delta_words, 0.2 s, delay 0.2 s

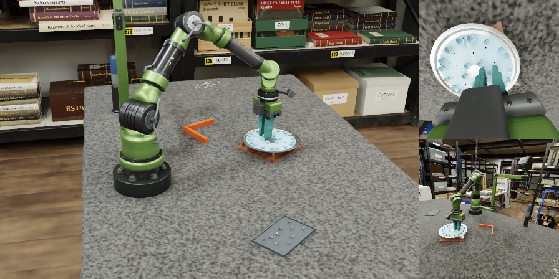R 195 724 1584, -1 100 0, -56 0 83, 17. Camera 1534, 0 43 90, 100 -1 0

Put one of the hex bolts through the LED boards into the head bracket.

R up 10 near 2 open 11
